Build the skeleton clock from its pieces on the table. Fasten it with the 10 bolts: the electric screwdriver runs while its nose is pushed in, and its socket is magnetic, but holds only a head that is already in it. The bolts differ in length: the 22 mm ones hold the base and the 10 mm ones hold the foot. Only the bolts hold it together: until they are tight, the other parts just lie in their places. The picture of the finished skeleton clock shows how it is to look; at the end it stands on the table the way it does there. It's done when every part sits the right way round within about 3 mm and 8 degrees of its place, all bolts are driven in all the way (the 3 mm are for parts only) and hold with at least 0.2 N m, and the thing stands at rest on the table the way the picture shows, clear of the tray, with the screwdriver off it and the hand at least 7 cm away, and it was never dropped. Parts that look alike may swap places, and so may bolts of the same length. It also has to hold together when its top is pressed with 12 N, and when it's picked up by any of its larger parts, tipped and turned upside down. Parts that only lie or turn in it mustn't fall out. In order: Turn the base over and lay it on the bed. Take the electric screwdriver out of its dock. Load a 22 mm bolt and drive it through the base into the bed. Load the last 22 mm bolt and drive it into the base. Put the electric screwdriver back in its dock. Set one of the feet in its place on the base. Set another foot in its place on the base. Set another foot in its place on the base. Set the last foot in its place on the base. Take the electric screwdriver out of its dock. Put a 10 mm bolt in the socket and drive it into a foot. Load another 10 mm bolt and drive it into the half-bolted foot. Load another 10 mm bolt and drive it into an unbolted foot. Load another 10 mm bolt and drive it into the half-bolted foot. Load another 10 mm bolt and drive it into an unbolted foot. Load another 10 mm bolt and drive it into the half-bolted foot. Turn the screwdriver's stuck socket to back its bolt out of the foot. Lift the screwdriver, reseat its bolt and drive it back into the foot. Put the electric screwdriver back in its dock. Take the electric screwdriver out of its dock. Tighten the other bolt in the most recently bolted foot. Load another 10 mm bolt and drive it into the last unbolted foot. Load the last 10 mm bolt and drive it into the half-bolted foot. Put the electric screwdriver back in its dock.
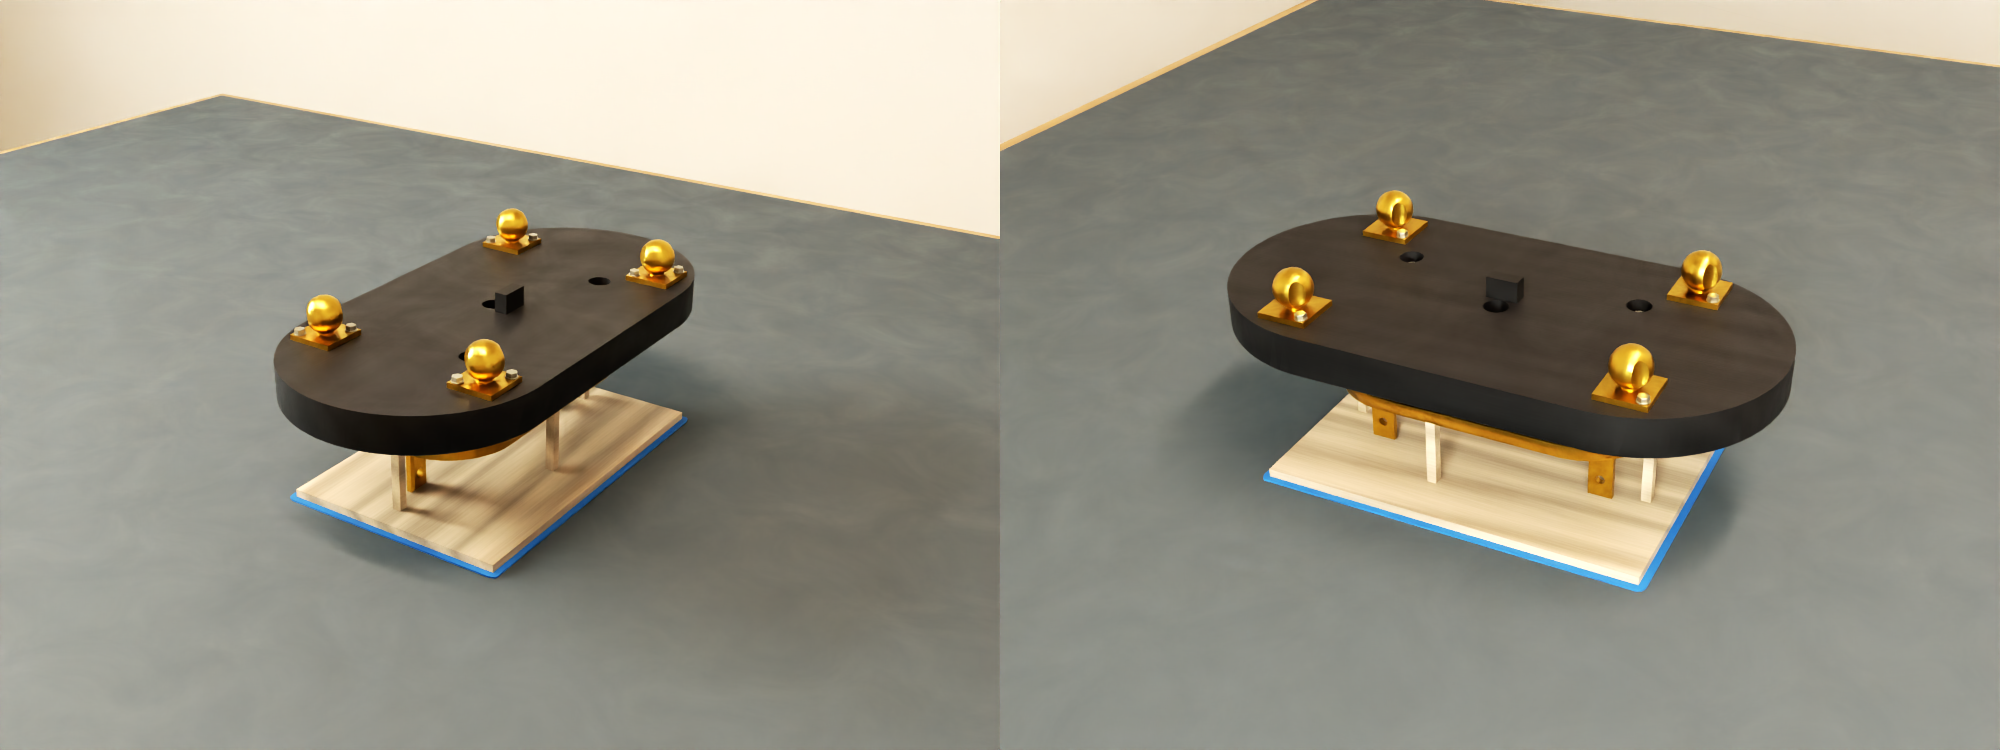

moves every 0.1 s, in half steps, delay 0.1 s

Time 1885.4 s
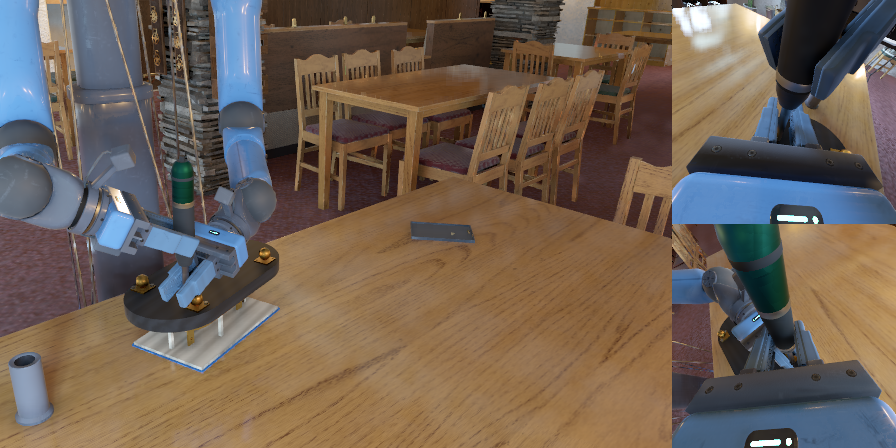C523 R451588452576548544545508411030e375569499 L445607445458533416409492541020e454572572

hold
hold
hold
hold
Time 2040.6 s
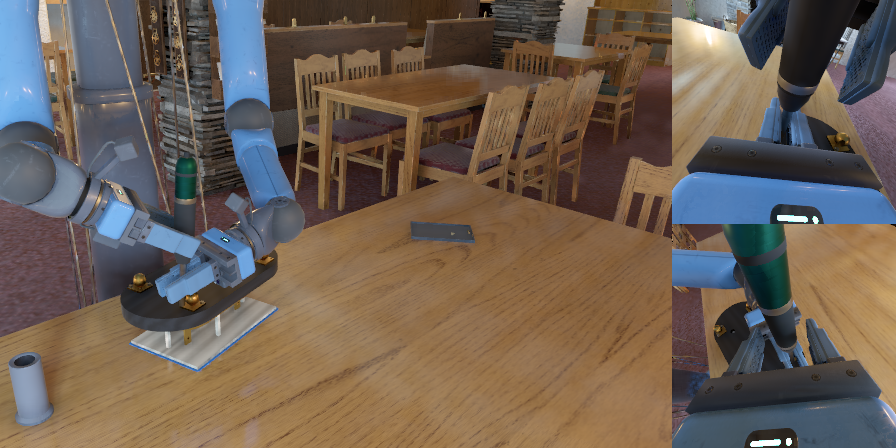C523 R450588454575553540546502411059e374570503 L442606447432522430427494568014e460569561

L506502501502484500500
L506502501502484500500
L506502501502484500500
L506502501502484498500
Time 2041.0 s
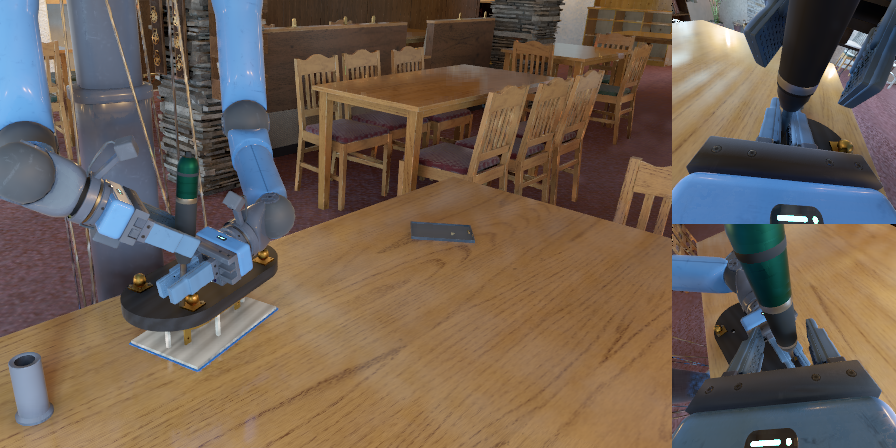C523 R450588454575553540546502411059e374570503 L442606446441522422419493559014e457571566

L506502501502484498500
L506500501502484500500
L506500501502484500500
L506500501502484500500
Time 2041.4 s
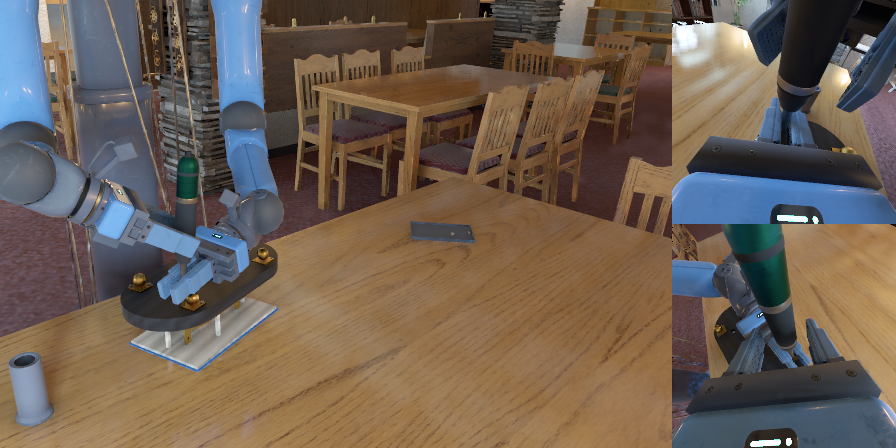C523 R450588454575553540546502411059e374570503 L443606446451522416413493548014e455572570

L507500503500488500500
hold
hold
hold
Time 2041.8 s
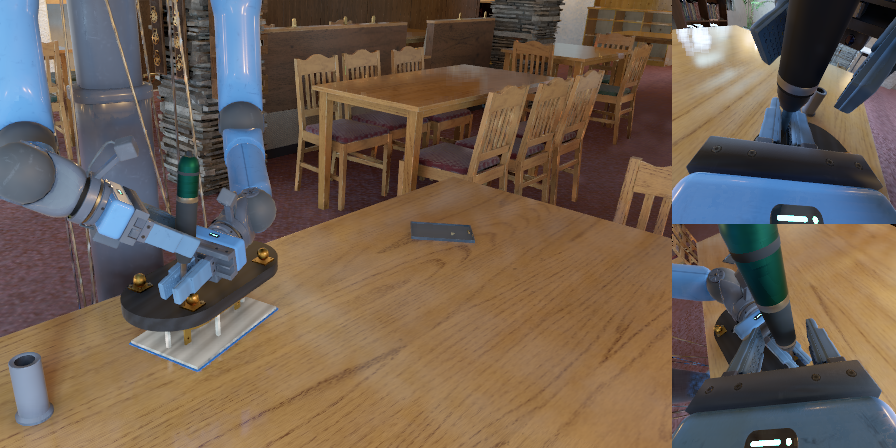C523 R450588454575553540546502411059e374570503 L444606446457522412410493542014e454573573

hold
hold
L503500504502500500500
hold
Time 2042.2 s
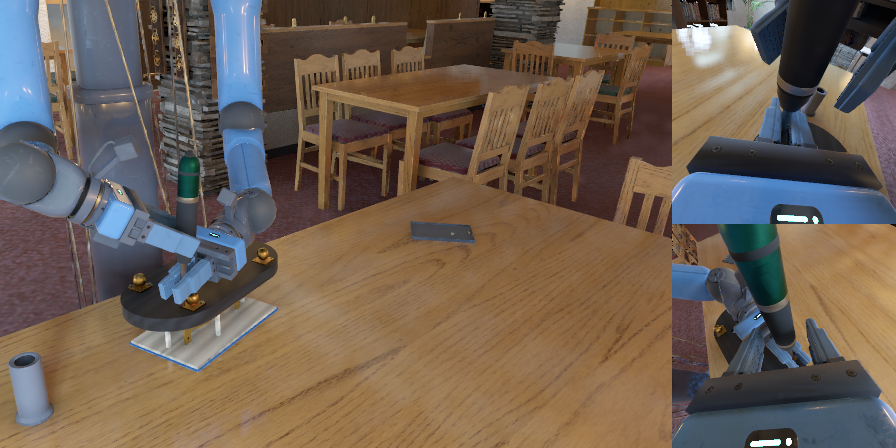C523 R450588454575553540546502411059e374570503 L444606446457522412410493542014e454573573

hold
L503500504
hold
hold
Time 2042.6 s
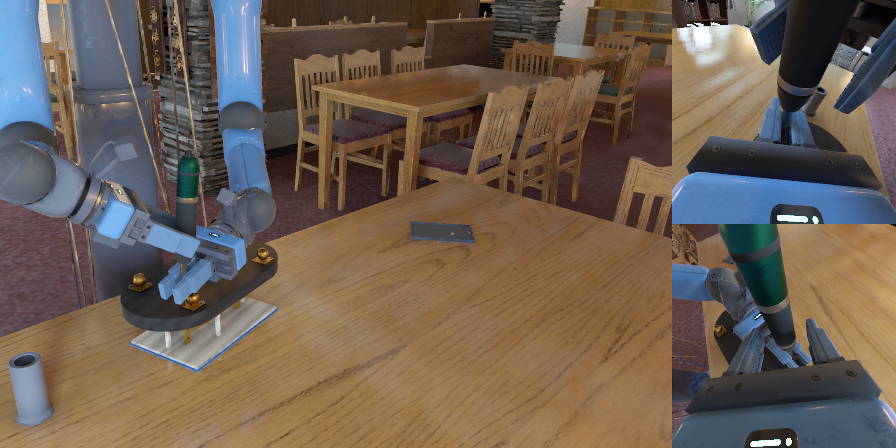C523 R450588454575553540546502411059e374570503 L444606446457522412410493542014e454573573

hold
hold
hold
hold
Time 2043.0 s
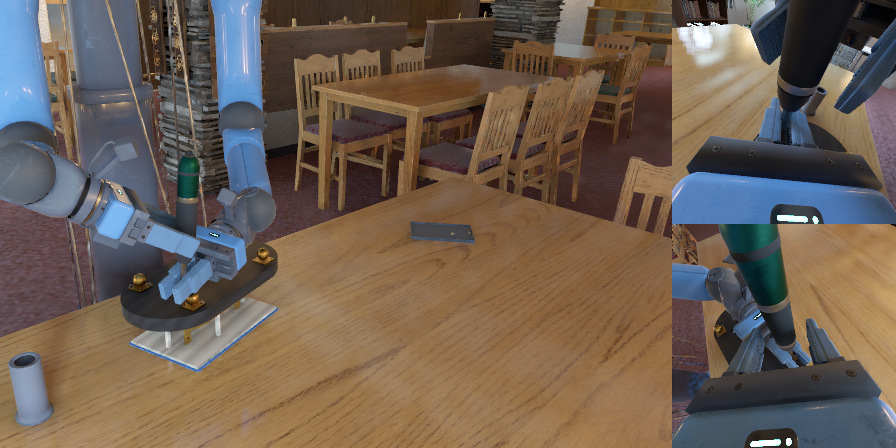C523 R450588454575553540546502411059e374570503 L444606446457523412410492542014e454573573

hold
hold
hold
hold
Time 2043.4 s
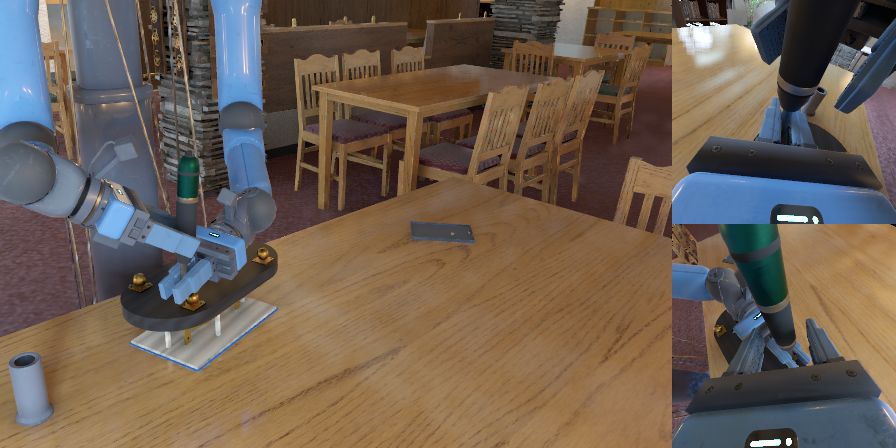C523 R450588454575553540546502411059e374570503 L444606446457523413410492542014e454573573

hold
hold
hold
hold
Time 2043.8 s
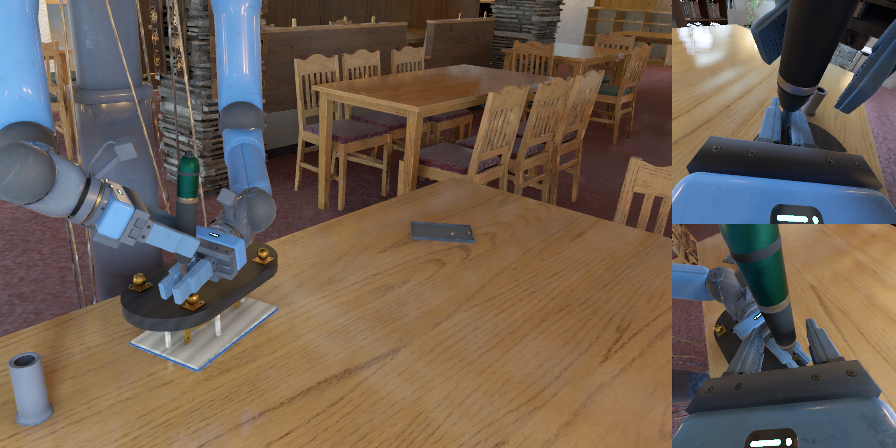C523 R450588454575553540546502411059e374570503 L444606446457523412410493542014e454573573

hold
hold
hold
hold
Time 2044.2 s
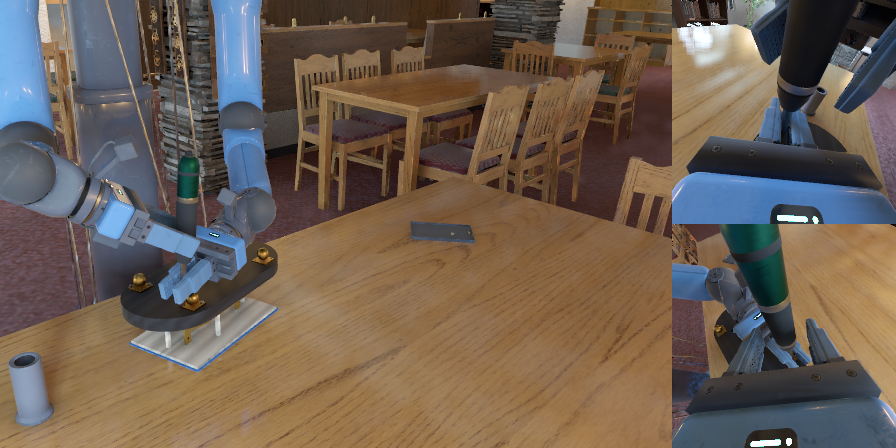C523 R450588454575553540546502411059e374570503 L444606446457522412410492542014e454573573

hold
hold
hold
hold
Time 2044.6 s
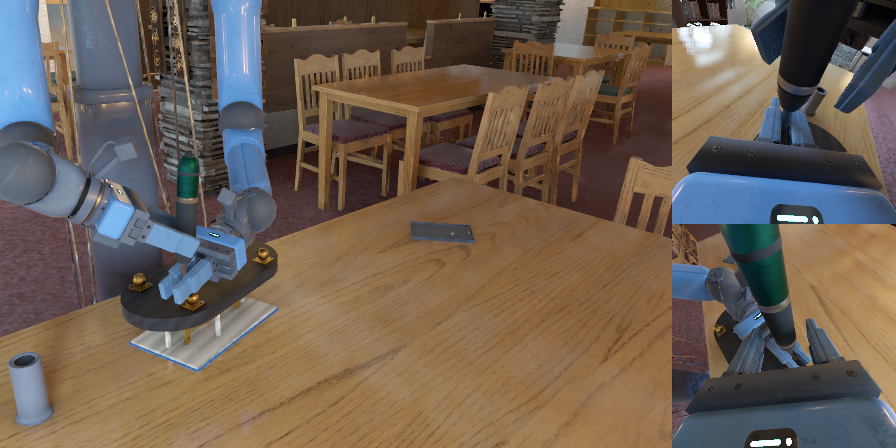C523 R450588454575553540546502411059e374570503 L444606446457522412410492542014e454573573

hold
hold
hold
hold
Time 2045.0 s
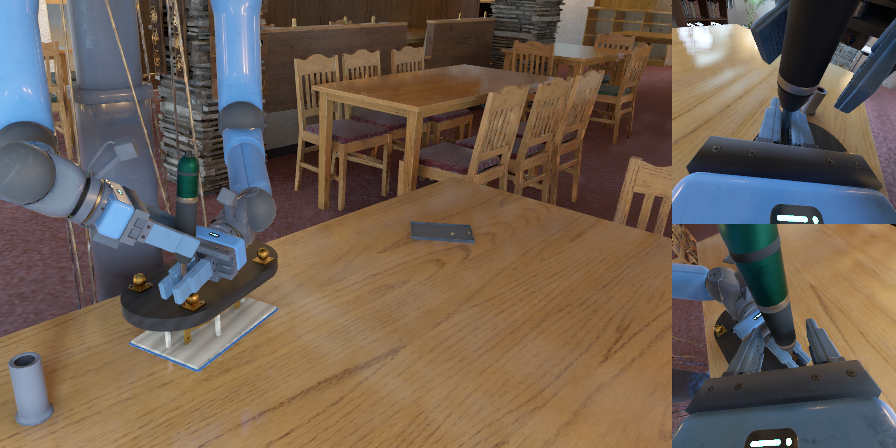C523 R450588454575553540546502411059e374570503 L444606446457523412410493542014e454573573

hold
hold
hold
hold
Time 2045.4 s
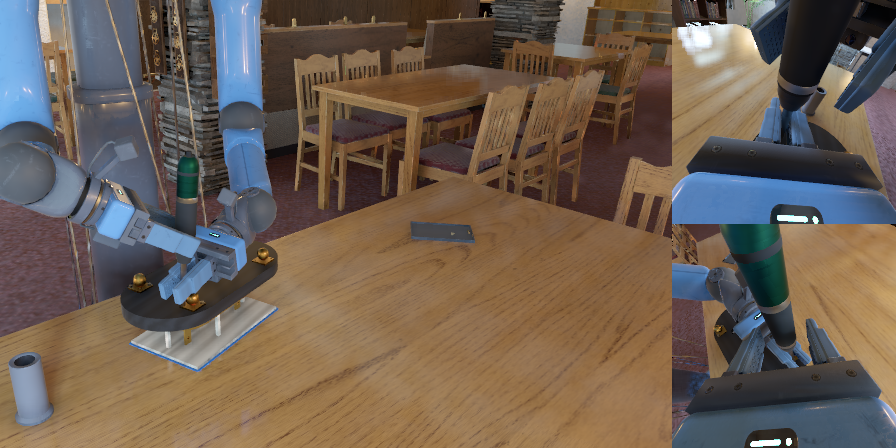C523 R450588454575553540546502411059e374570503 L444606446457523413410492543014e454573573

hold
hold
hold
hold
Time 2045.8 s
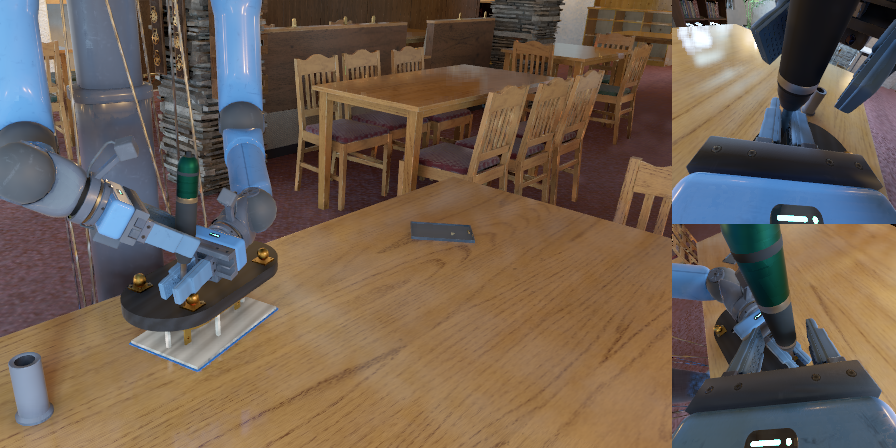C523 R450588454575553540546502411059e374570503 L444606446457523413410492542014e454573573

hold
hold
hold
hold
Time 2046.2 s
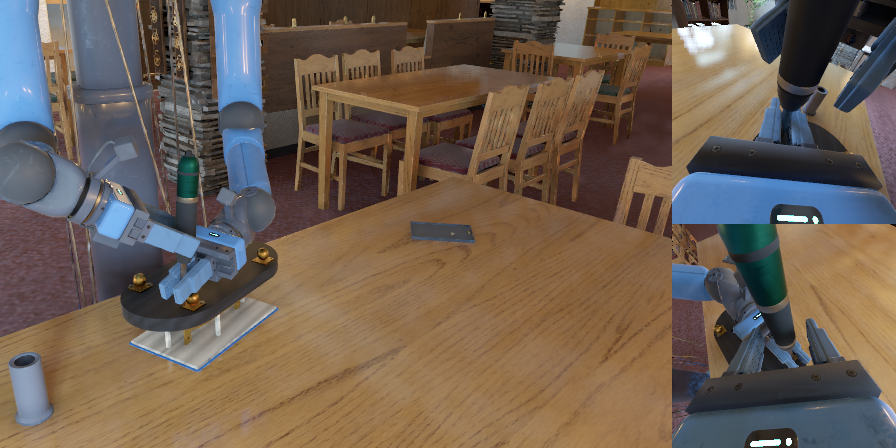C523 R450588454575553540546502411059e374570503 L444606446458523412410493542014e454573573

L502500502
hold
hold
hold
